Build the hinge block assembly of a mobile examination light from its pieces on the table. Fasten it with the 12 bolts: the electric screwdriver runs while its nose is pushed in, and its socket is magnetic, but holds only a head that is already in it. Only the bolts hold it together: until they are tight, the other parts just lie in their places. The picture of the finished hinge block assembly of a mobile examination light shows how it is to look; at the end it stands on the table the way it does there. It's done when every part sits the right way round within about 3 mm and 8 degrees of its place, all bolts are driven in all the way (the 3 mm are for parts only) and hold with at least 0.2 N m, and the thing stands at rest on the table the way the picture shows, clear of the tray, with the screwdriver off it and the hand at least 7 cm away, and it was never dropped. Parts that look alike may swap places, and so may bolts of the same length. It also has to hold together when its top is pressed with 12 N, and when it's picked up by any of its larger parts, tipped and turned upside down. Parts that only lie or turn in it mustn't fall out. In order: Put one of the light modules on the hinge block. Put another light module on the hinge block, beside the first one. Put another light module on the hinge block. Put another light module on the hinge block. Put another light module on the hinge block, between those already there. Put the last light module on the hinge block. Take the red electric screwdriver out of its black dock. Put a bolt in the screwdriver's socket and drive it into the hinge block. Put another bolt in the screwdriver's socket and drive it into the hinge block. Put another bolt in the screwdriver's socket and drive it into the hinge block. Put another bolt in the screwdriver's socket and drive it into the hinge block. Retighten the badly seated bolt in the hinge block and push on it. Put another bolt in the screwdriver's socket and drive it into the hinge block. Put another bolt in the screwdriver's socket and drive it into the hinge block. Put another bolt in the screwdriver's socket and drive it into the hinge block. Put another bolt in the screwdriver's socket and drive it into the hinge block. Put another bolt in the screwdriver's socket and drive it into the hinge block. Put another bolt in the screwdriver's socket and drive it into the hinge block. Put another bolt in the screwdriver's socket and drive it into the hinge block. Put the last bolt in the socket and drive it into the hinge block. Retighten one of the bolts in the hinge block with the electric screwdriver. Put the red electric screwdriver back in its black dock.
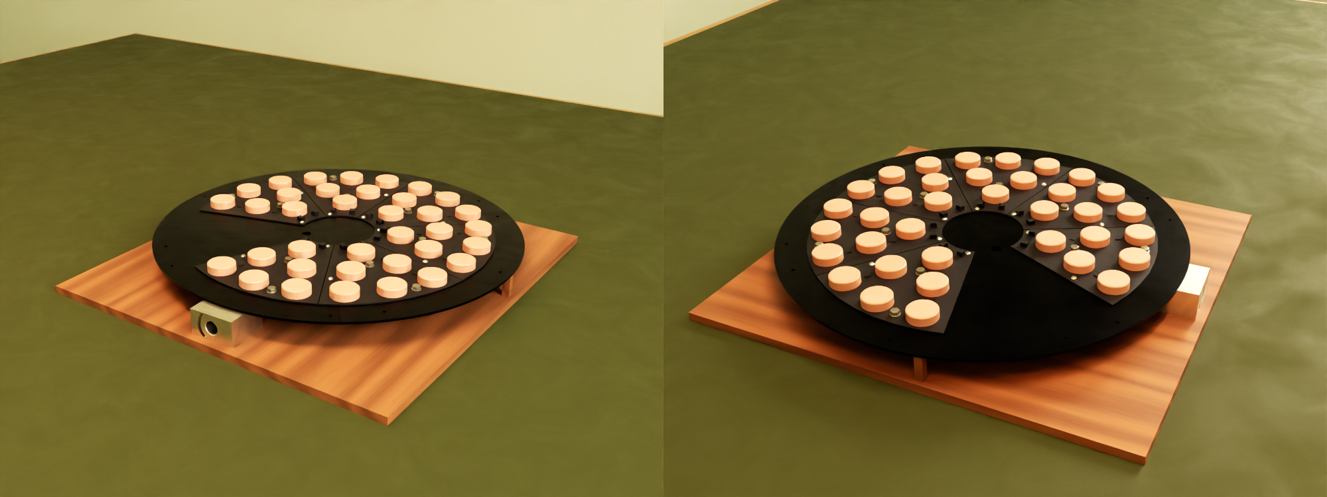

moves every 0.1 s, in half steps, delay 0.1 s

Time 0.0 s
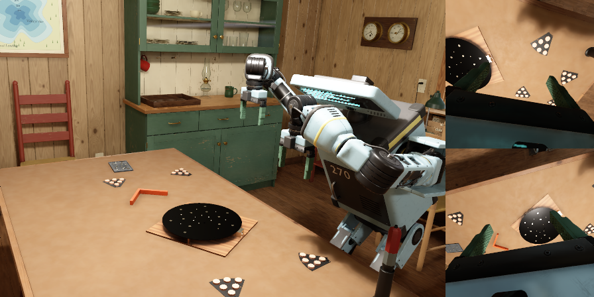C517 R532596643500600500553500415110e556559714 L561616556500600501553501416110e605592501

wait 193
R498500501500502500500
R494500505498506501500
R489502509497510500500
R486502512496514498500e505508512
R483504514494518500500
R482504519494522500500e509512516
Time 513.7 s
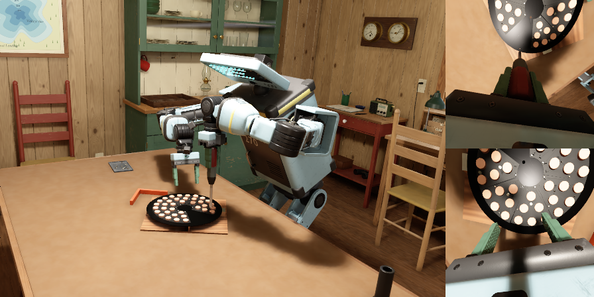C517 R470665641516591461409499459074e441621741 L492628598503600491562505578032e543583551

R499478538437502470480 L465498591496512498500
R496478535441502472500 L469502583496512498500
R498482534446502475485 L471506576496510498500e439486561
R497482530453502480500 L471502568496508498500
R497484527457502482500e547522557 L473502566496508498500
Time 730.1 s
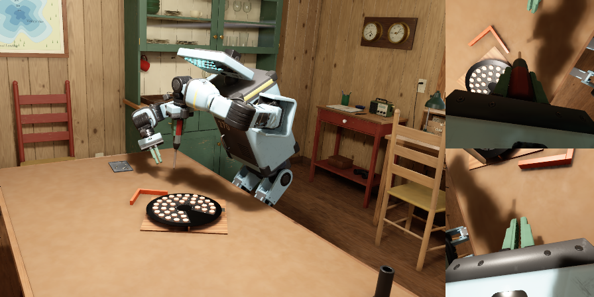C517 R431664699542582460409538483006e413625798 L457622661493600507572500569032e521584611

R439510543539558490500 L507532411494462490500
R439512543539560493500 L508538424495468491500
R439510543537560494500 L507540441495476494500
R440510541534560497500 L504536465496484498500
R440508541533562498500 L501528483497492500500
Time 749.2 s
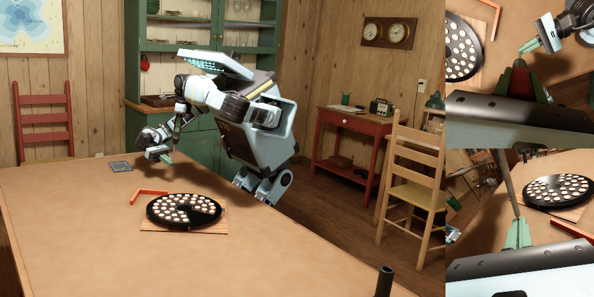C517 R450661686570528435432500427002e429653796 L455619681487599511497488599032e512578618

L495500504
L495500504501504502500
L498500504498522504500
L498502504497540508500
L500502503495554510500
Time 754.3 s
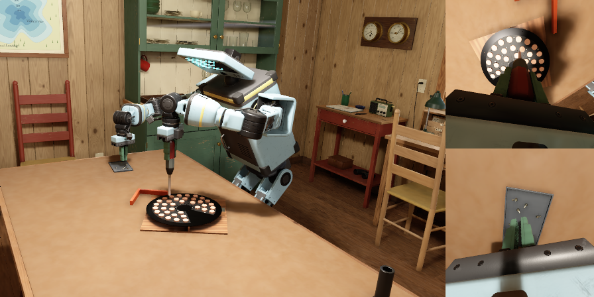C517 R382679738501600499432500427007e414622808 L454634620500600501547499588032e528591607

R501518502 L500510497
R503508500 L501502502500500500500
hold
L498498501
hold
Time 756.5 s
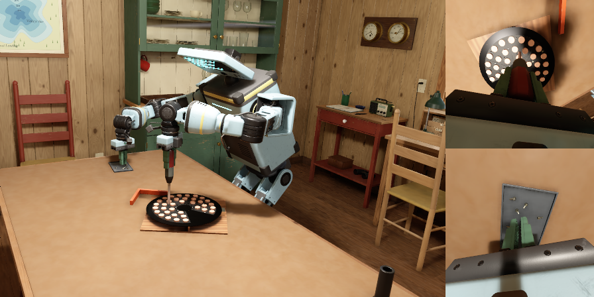C517 R382682738500600500432500427007e414623808 L453640619500600500547500588032e529594607

hold
hold
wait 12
R502502499
R503506497 L500502500
R505510496 L500504500
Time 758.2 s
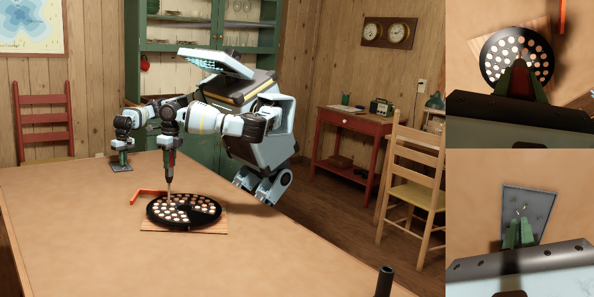C517 R383682738500600500432500427007e414623808 L453640619500600500547500589032e529594607

R506512495 L498510501
R505512496 L498512501
R502510499 L500510500
R500510500 L500510500
R500508500 L500510500
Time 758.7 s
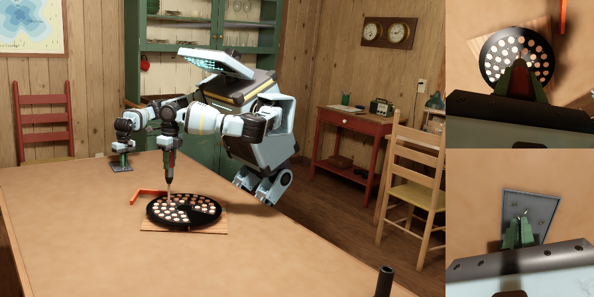C517 R383685737500600500432500427007e414624807 L453640619500600500547500589032e529594607

hold
L500510500
R499502498500500500503
R499502498500500500503
R499502498500500500497
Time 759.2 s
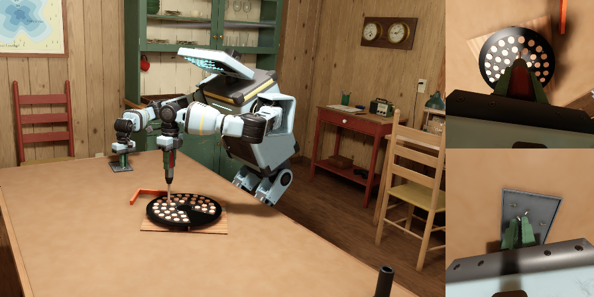C517 R383686737500600500432500427010e414624807 L453641619500600500547500589032e529594607

hold
hold
hold
hold
hold
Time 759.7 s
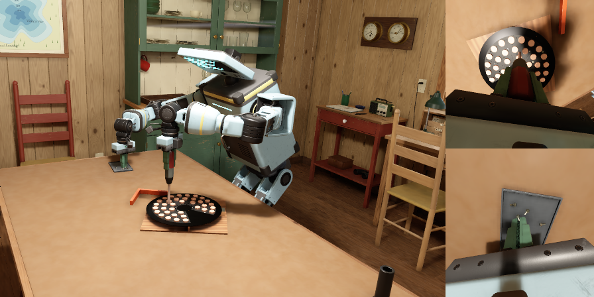C517 R383686737500600500432500427003e414624807 L453641619500600500547500589032e529594607

L500510500
hold
R500502500500500500495
hold
hold
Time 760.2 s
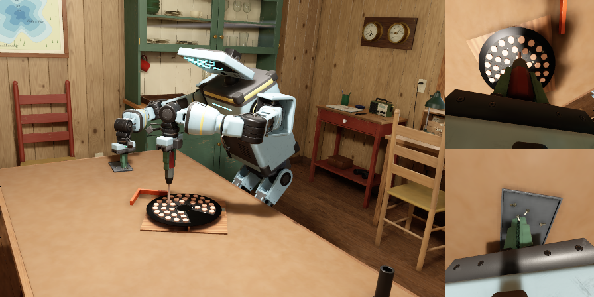C517 R383686737500600500432500427002e414624807 L453641619500600500547500589032e529594607

hold
L500510500
hold
hold
hold
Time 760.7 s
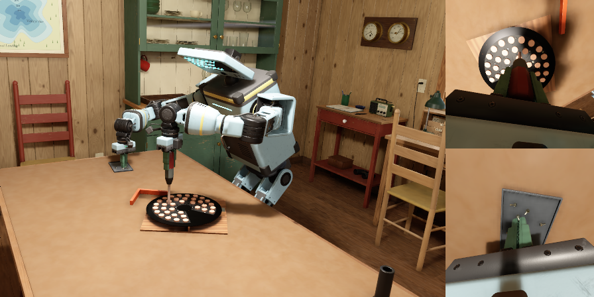C517 R383686737500600500432500427002e414624807 L453641619500600500547500589032e529594607

R500496500 L500510500
R500484500
R499474498
R499474498 L500510500
R500480497
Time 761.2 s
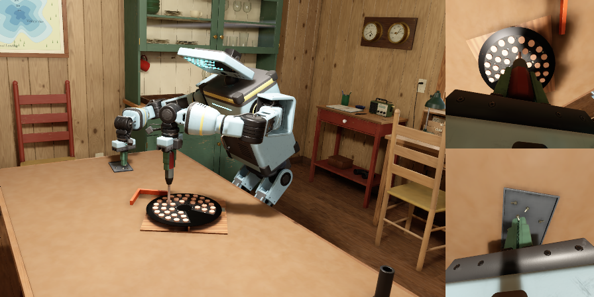C517 R384681737500600500432500427002e414623808 L453641619500600500546500589032e529594607

hold
hold
L500510500
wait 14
R500496500
R500486500 L500506500
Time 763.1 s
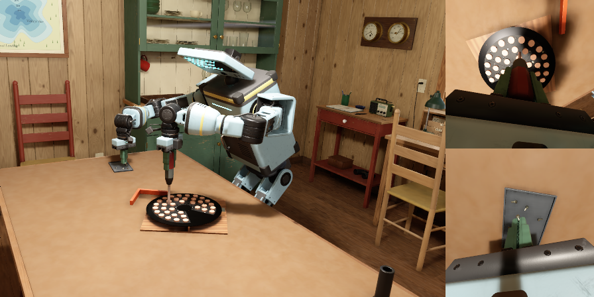C517 R384680737500600500432500427002e414622808 L453641619500600500547500589032e529594607

R505476493497500497500 L500502500
R518470484492500491500 L500496500
R534468473487500485500 L500488500
R554470458482500479500 L500482500
R570476447474500473500 L501468504
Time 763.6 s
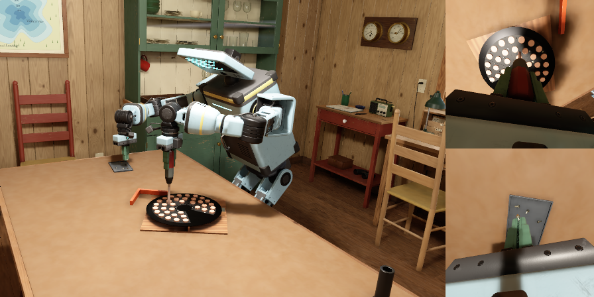C517 R389673732508599493432500427002e413621808 L453640619500600500547500588032e529594607

R581482440470500468500 L502458514501496502500
R584486435470502465500 L502456533501492502500
R587488432468500464500 L501454552503488503500
R587488435467500465500 L501454571504482505500
R585488436467500465500 L504454590507478505500
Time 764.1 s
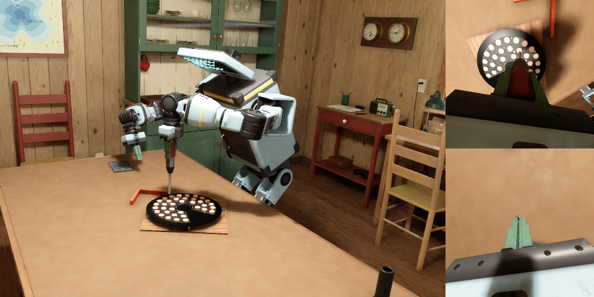C517 R412668715537587466432500427002e416630806 L454629628498600502540499592032e528589608

R587488435467500465500 L505458600507476505500
R585486436467500465500 L505460600507476505500e478476511
R584484438467500465500e525548483 L503462598508476503500
R582482439468500464500 L505462597508476503500
R573480441470500468500 L505458597508476506500
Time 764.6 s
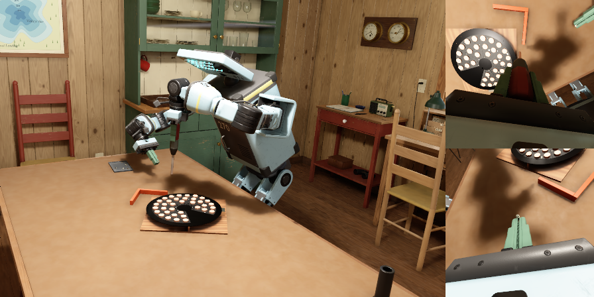C517 R435664697561555443432500427002e423643801 L455618655492599507518495598032e521582612

R567492452475500471500 L505470594508476503500
R551488464480502477500 L503470585507478502500
R534494475487502485500 L501486571507482502500
R519496486491500492500 L499502551504488502500
L497516530
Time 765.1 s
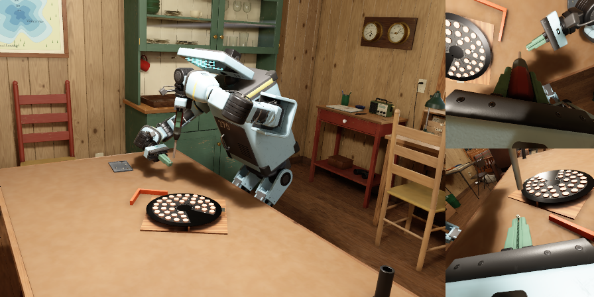C517 R449661686570530435432500427002e430652796 L456612677488599511498489599032e513578617

R502500499 L496522514501498502500
L497518505
L498510501
hold
hold
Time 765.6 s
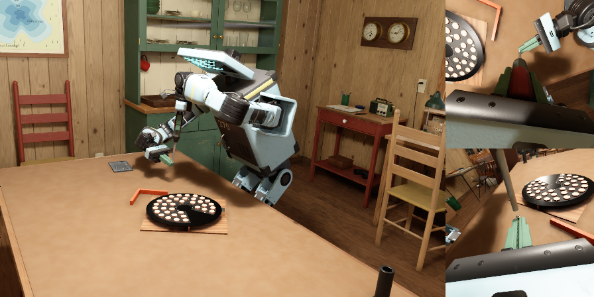C517 R450661686570529435432500427002e430653796 L455616680487598511497488599032e512580618

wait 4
L500500500
L500502500
L498504501
L498506501
L498506501
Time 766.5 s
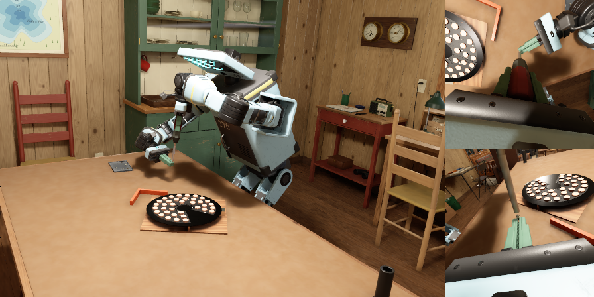C517 R450661686570529435432500427002e430653796 L455618680487598511497488599032e512581618

L500504500
L500504500
L498504501
R500498500 L500496500
hold
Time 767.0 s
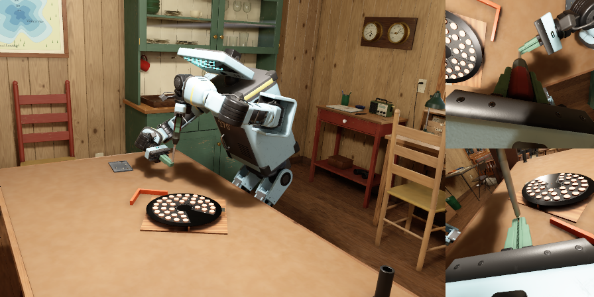C517 R450661686570529435432500427002e430653796 L455619680487598512497488599032e512581618

hold
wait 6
L498500501
hold
L497500503502500499500
L497500503
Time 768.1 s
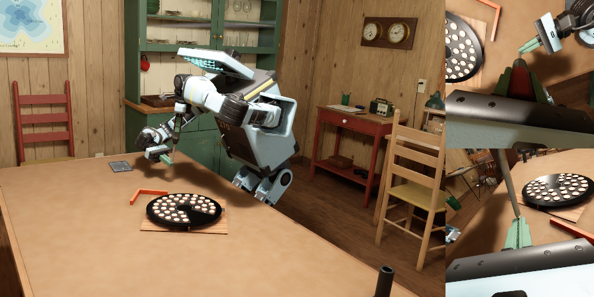C517 R450661686570529435432500427002e430652796 L454619681487598512497488599032e511581618

L495500504500500500500
L495498504
L495498504500514503500
L500498503497532505500
L501500502494548508500
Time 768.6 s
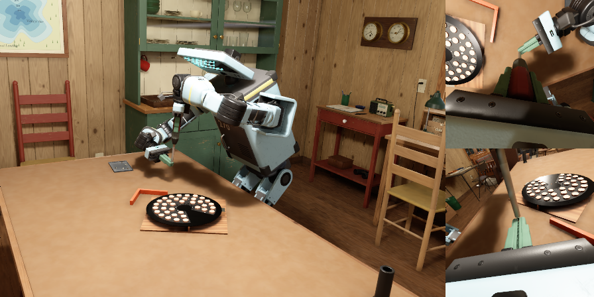C517 R449661686570529435432500427001e430652796 L454619681488599511508490599032e510581619

L501500502495560510500
L500500500494566508500
L498500501492566509500
L498500501492566509500
L500500500494566508500
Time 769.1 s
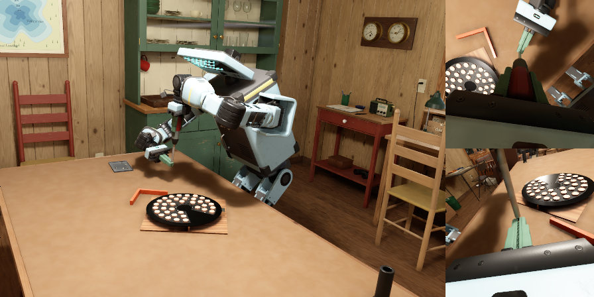C517 R450661686570529435432500427001e430652796 L454619681488599511564499576032e509584619

L500500500494560508500
L500500500494552508500e503502497
L500500500497534505500
hold
L498500501501502502500
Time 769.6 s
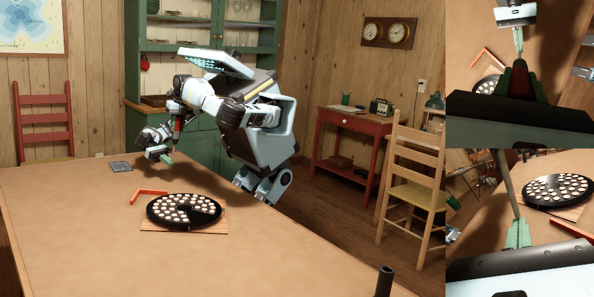C517 R450661686570529435432500427001e430652796 L454619681488599511588505546032e509585619

hold
hold
hold
hold
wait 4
R502500499500500500514
